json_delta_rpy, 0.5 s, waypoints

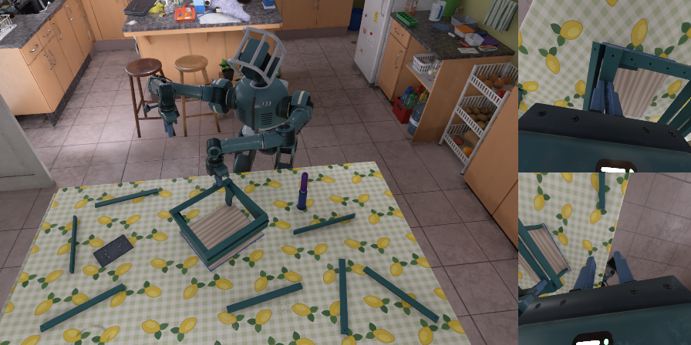R 408 -321 342, 8 -10 -99, -64 -77 3, 34. L 508 -43 192, -1 0 -100, 54 84 0, 5. Base. Camera 1456 482 1283, -68 -24 -70, -32 95 -2

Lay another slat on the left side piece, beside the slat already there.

{"right": {"position": {"x": -0.5, "y": 0.0, "z": 0.4}}, "left": {"position": {"x": 2.1, "y": 64.4, "z": 23.0}, "rotation": {"roll": -4.7, "pitch": 2.6, "yaw": 24.4}, "grip": 0.41}}
